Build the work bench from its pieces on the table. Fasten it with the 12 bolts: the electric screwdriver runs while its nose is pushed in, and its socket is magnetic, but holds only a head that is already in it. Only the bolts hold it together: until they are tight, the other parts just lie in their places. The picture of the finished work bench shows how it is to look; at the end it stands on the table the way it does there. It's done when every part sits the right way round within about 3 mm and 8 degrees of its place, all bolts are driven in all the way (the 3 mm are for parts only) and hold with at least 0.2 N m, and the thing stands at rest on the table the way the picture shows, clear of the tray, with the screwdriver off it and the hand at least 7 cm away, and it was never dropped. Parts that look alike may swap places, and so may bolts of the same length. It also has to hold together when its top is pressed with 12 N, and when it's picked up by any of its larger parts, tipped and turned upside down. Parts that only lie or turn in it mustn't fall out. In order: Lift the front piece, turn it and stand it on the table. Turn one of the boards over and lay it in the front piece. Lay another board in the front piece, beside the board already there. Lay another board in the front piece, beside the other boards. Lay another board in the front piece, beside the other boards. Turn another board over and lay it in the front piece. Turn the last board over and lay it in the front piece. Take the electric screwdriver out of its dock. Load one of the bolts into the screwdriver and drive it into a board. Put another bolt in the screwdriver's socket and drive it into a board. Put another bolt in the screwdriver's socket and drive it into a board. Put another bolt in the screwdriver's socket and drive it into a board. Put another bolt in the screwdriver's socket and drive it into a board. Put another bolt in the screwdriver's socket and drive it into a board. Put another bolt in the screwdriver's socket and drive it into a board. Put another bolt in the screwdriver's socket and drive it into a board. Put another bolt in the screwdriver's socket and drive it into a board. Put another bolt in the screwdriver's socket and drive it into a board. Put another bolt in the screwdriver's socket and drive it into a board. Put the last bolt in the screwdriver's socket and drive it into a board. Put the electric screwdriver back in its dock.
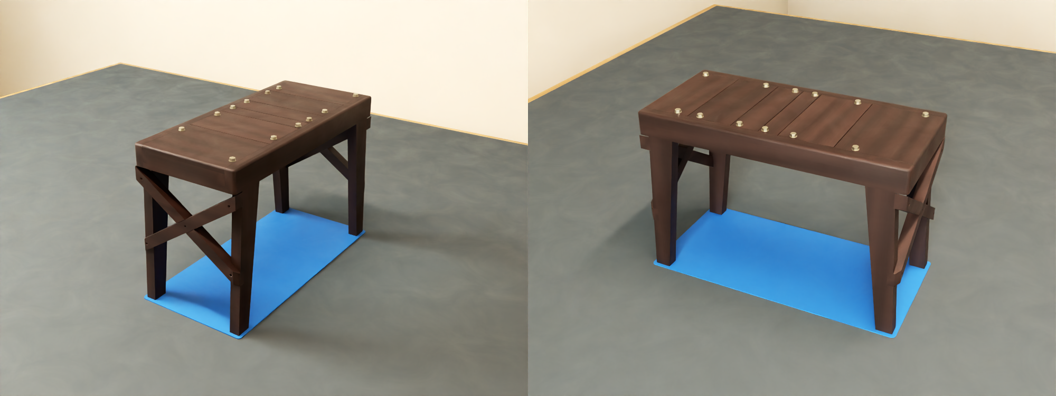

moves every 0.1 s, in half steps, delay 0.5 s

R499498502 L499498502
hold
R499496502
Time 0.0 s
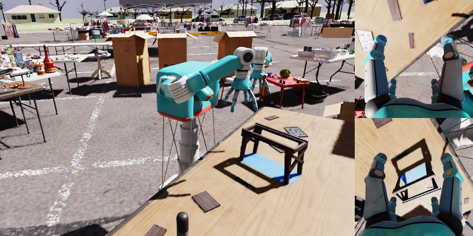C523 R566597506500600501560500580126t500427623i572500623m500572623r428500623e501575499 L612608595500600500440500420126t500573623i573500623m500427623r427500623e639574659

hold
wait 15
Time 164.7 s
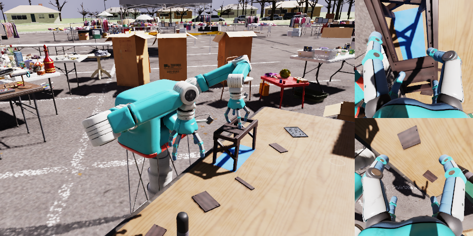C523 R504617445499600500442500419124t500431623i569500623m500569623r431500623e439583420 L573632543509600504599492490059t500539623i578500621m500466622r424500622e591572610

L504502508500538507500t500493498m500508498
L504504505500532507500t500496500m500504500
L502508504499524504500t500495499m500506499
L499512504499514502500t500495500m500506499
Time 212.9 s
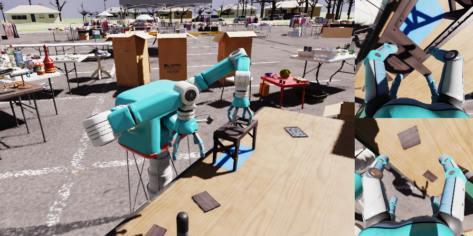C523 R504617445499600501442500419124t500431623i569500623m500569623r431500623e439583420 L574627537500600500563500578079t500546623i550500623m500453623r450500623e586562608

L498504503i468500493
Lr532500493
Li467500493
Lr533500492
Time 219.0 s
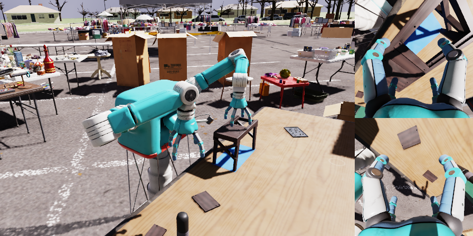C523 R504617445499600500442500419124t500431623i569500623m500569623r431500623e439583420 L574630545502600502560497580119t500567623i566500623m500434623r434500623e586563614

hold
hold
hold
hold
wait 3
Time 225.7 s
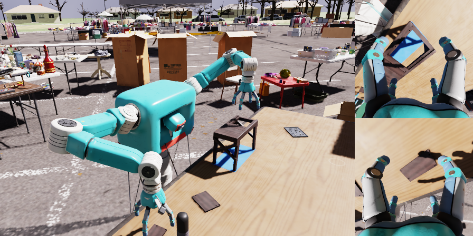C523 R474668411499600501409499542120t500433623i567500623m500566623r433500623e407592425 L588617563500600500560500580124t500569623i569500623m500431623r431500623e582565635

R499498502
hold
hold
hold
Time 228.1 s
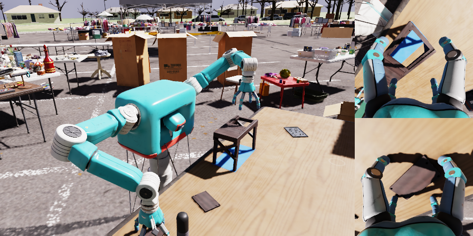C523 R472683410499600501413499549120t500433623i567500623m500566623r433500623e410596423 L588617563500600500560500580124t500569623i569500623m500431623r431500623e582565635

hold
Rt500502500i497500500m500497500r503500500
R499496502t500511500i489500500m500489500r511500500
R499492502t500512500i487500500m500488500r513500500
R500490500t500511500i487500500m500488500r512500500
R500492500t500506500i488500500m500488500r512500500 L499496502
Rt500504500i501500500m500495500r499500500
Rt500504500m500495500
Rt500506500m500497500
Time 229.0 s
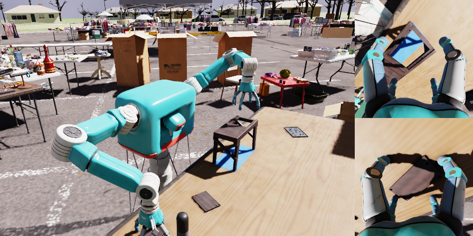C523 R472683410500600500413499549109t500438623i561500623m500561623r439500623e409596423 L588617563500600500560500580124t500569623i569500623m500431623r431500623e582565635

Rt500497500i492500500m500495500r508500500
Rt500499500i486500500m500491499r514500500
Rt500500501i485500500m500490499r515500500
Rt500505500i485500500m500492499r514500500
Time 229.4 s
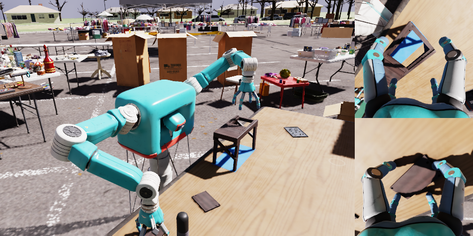C523 R472683410500600501413499549089t500447623i555500623m500550623r445500623e409596423 L588617563500600500560500580124t500569623i569500623m500431623r431500623e582565635

Rt500506500i486500500m500492500r514500500
Rt500506499i485500499m500493499r515500499
Rt500505500i483500499m500493499r517500499
Rt500498500i496500500m500512501r504500500
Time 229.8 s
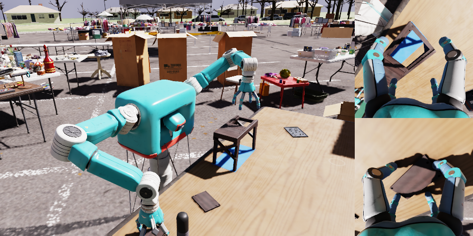C523 R472682410500600501413499549082t500448623i552500623m500543623r449500623e409596423 L588617563500600500560500580124t500569623i569500623m500431623r431500623e582565635

Rt500498500
Ri495500500m500513501r505500500
Ri494500500r506500500
R499498502
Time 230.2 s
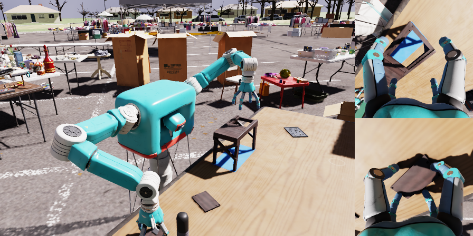C523 R472682410500600500413499549066t500455623i550500623m500534622r450500623e409596423 L588617563500600500560500580124t500569623i569500623m500431623r431500623e582565635

R499496502i493500500r507500500
R499488502i492500500r508500500
R499480502i491500500
R499474502r509500500
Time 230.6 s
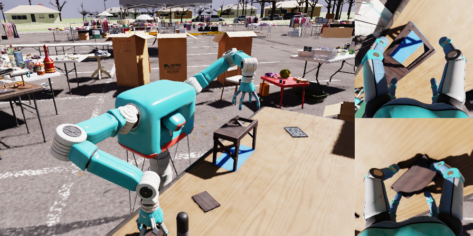C523 R472682410500600501413499549079t500454623i550500623m500546623r450500623e409596423 L588617563500600500560500580124t500569623i569500623m500431623r431500623e582565635

R499474502i490500500r510500500
R498478499i489500500r511500500
R498484499
Ri488500500r512500500
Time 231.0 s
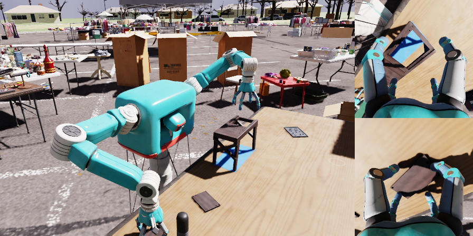C523 R472681410499600501413499549080t500454623i550500623m500547623r450500623e409595424 L588617563500600500560500580124t500569623i569500623m500431623r431500623e582565635

Ri487500500r513500500
hold
Ri486500500r514500499
Ri485500499r515500499
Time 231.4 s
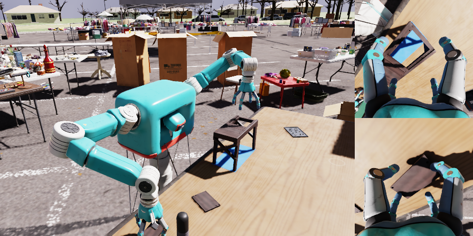C523 R472677410500600501413499549080t500454623i550500623m500547623r450500623e408593424 L588617563500600500560500580124t500569623i569500623m500431623r431500623e582565635

R504492505 L496492495
R507484510500496500500i484500498r516500498 L493488490499500502500
R516474519500490500500 L487478481
R524462528500486500500i483500498r517500498 L482470470496500502500t500499500i499500500m500501500r501500500
R535450537501482498500i482500498r518500498 L476460458492500504500
R540442544502478497500 L472456450490500507500m500501500
R543436546504476498500i481500497r519500497 L471452444485498511500
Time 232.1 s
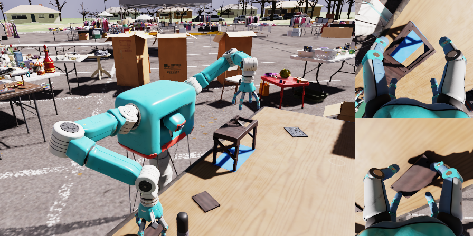C523 R473676411500600501413499549080t500454623i550500624m500547623r450500624e408593424 L588616562500600500560500580124t500569623i569500623m500431623r431500623e582564634

R545436547505474496500r520500497 L470450443481498513500t500499500i499500500m500501500r501500500
R545436547506474495500i480500497 L470448443475500517500e497486480
R544436549507476493500i479500497r521500497 L471448444472500522500
R544436549507476490500i478500497 L472450447467500525500
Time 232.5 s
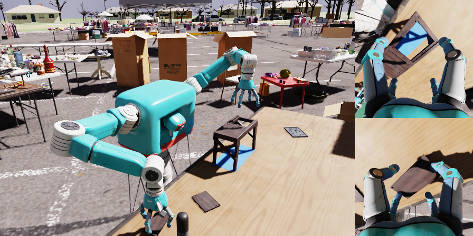C523 R479667417500600501408500538080t500454623i550500624m500547623r450500623e410592424 L584609554497600496560505580122t500568623i568500623m500432624r432500623e582561627

R545436547507474490500r522500497 L472454450463500527500
R543436546510474490500i477500496 L474456454459500529500
R541438545511476488500r523500496 L476458455456500533500
R539444541511480488500i476500496r524500496 L476460458455500534500
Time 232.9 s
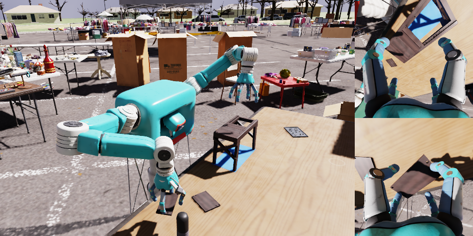C523 R489654427503600505402502520080t500454623i550500623m500547623r450500623e416591422 L578599541486597481558524578120t500567623i567500623m500433624r433500623e582559622

R538448540511480488500i475500496 L478464459454500536500
R535450537511482485500r525500496e524490498 L478466462451498536500
R531452535511484485500i474500495 L479468465451500536500
R528456533511484485500i473500495r526500495 L479470468453500535500
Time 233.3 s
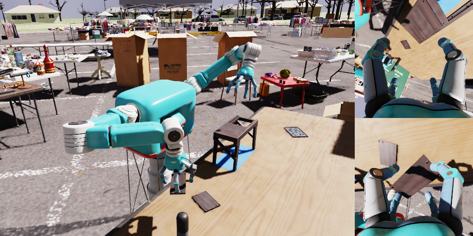C523 R498641438509599513400508502080t500454623i550500623m500547623r450500623e423589420 L572589529467583455549556567120t500567623i567500623m500433624r433500623e584563624

R528460530509484487500r527500495 L480474466454500533500
R526460529509486487500i472500495 L480478466458500531500
R526460529511486485500r528500495 L480482470466500527500
R524462528510486483500i471500494r528500494 L480484473476500520500
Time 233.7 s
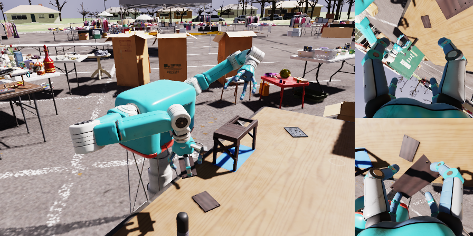C523 R507630447516596522402519488080t500454623i550500623m500547623r450500623e428588420 L567581519450551430530586541120t500567623i567500623m500433624r433500623e588571627

R524462525509488484500i470500494r529500494 L482488477483500513500
R521462525511488485500 L486492485491500506500
R523464526511488485500i469500494r530500494 L490494490
R521466525509490484500r531500493
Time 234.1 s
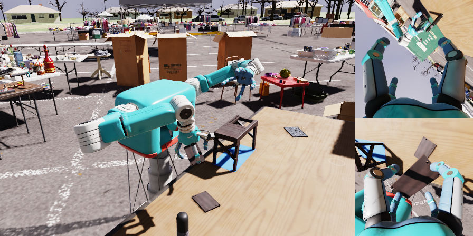C523 R513622454522592532407529479080t500454623i550500623m500547623r450500623e433588419 L563576511442513420507599511120t500567623i567500623m500433624r433500623e593584625

R521466522509490484500i468500493
R521466522510490483500i467500493r532500493 L499498502
R521468522510490483500
R518472523509492484500i466500492r533500492
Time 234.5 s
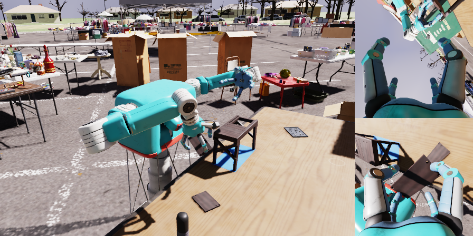C523 R518614459529587541413542473080t500454623i550500623m500547623r450500623e436588419 L560574507442500419500600500120t500567623i567500623m500433624r433500623e595588621

R516472522509492484500e507500500
R515472521509492484500i465500492r534500492
R516472519509492484500r534500491
R516474519509494484500i464500491r535500491
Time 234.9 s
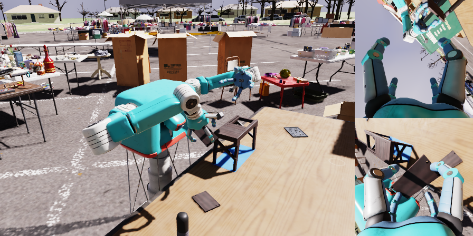C523 R523607464535579550421554470080t500454623i550500623m500547623r450500623e439589419 L559574506442500419500600500120t500567623i567500623m500433624r433500623e595588621

R516474519510494483500
R516474519510494483500i463500491
R516474519509494484500r536500491
R516474519509494484500i462500490
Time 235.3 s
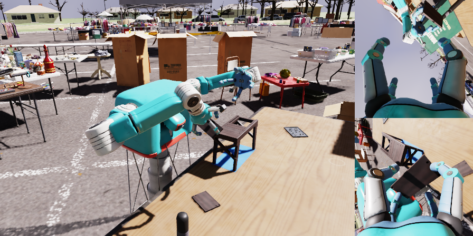C523 R527602469541571557430564469080t500454623i550500623m500547623r450500623e441590419 L559574506441500419500600500120t500567623i567500623m500433624r433500623e595588621

R514476518509494484500r537500491
R513476517509496484500
R514476518509496484500i461500490
R513476519509496484500r538500490
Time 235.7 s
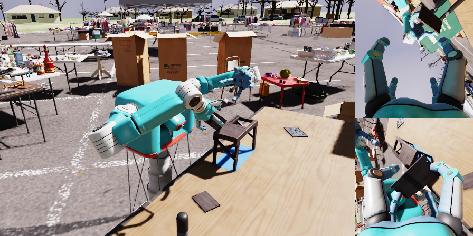C523 R531597473546561564440575472080t500454623i550500623m500547623r450500623e444592418 L559574506441500419500600500120t500567623i567500623m500433624r433500623e595588621

R514476518510496483500i460500490
R513478517510496483500
R513476517507496483500r539500490
R513476517507498483500i459500489
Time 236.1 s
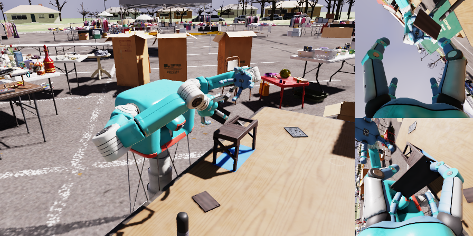C523 R535592477550551570450583475080t500454623i550500623m500547623r450500623e447595418 L559574506441500419500600500120t500567623i567500623m500433624r433500623e595588621

R513478517509498484500
R513480517509496484500r540500489
R514478515509498484500
R514480515509498484500r541500489
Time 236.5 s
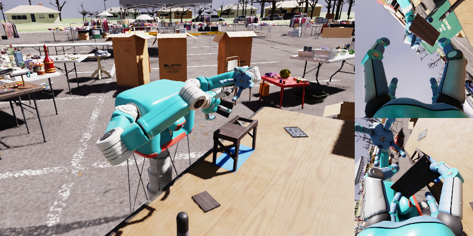C523 R538587481553540575461590480080t500454623i550500623m500547623r450500623e450598418 L559574506441500419500600500120t500567623i567500623m500433624r433500623e595588621

R511478515510498483500
R511478515510498483500
R513480517509500484500
R513480517509500484500
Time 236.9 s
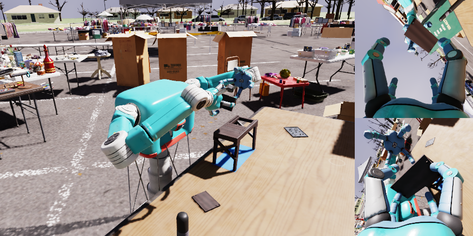C523 R542583484556528578473595485080t500454623i550500623m500547623r450500623e453602419 L559574506441500419500600500120t500567623i567500623m500433624r433500623e595588621

R513480517509500484500
R514482518508500486500
R515484521507500488500
R515488521504500491500
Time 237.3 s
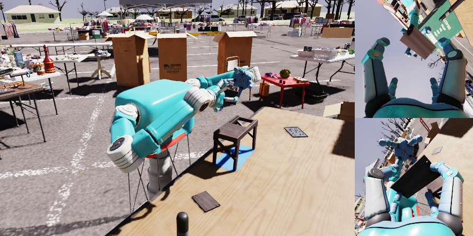C523 R545579487557516580485598492080t500454623i550500623m500547623r450500623e457606419 L559574506441500419500600500120t500567623i567500623m500433624r433500623e595588621

R512492521504498495500
R510492517502500497500
R506494512
R502496507
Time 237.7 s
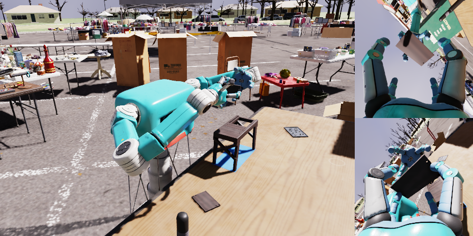C523 R548575491558504581495600498080t500454623i550500623m500547623r450500623e461610421 L559574506441500419500600500120t500567623i567500623m500433624r433500623e595588621

hold
hold
hold
hold
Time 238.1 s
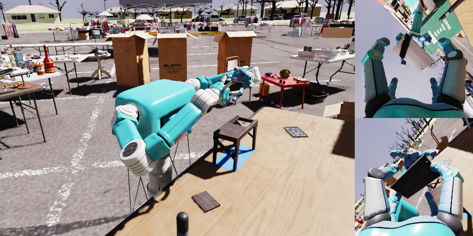C523 R551574495558500581499600500080t500454623i550500623m500547623r450500623e465610422 L559574506441500419500600500120t500567623i567500623m500433624r433500623e595588621

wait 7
L497496500
L494496495
L490498490
L487498483499500502500
L484498481
L486498482
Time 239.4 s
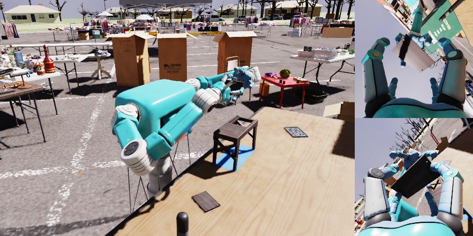C523 R551574495558500581499600501080t500454623i550500623m500547623r450500623e465610422 L559574506441500419500600500120t500567623i567500623m500433624r433500623e595588621

L488496486
L491496491
L494496495
hold
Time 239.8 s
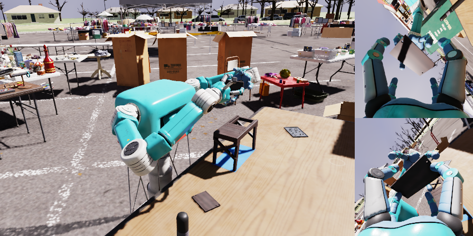C523 R551574495558500581499600501080t500454623i550500623m500547623r450500623e465610422 L557574503441499419499600500120t500567623i567500623m500433624r433500623e596588617

hold
hold
hold
Lt500498500i498500500m500501500r502500500
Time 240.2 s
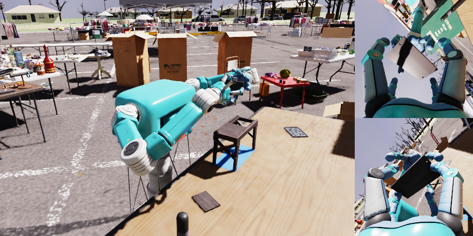C523 R551574495558500581499600501080t500454623i550500623m500547623r450500623e465610422 L555574500441499419499600500120t500567623i567500623m500433624r433500623e596588614

Lt500489500i489500500m500510500r511500500
Lt500489500i488500500m500511500r511500500
Lt500490500i489500500m500510500r511500500
Lt500494500i489500500m500510499r511500500
Lt500495500i501500500m500510499r504500500
Lt500496500i501500500m500504500r498500500
Lt500494500i503500500m500504500
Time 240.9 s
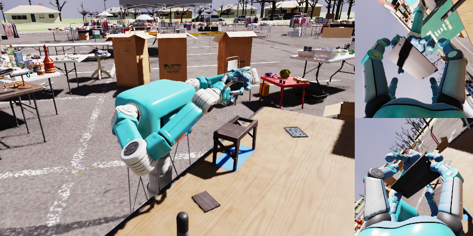C523 R551574495558500581499600501080t500454623i550500623m500547623r450500623e465610422 L555574500441499419499600500109t500561623i561500623m500438624r439500624e596588614

Lt500503500i493500500m500505500r506500500
Lt500500501i487500500m500511500r514500500
Li487500500
Lt500495500i486500500m500509499r514500499
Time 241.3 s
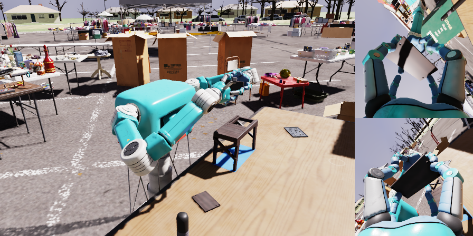C523 R551574495558500581499600501080t500454623i550500623m500547623r450500623e465610422 L555574500441499419499600500088t500552623i555500623m500450623r447500623e596588614

Lt500494499i486500499m500509498r514500499
Lt500494499i484500499m500508499r516500499
Lt500495500i483500499m500507499r517500499
R498496503 Lt500501500i496500500m500488501r504500500
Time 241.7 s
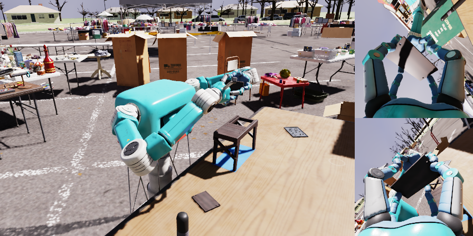C523 R551574495559500581499600501080t500454623i550500623m500547623r450500623e465610422 L555574501442499419499600500081t500551624i551500623m500457623r450500623e596588615

Li495500500
Li494500500r505500500
Li493500500
Lr506500500
